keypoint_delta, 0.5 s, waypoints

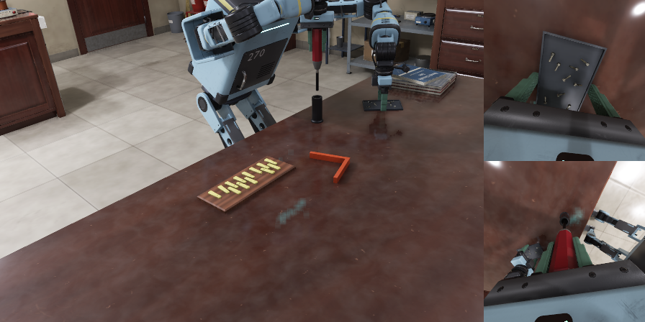R 231 445 1605, 0 100 0, -97 0 24, 34. L 503 717 1702, 0 100 0, -15 0 -99, 96. Base. Camera 731, -4 48 88, 100 8 0

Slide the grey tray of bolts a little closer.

R499498501468500508533501491 L459500533500500510496500490 B500500500
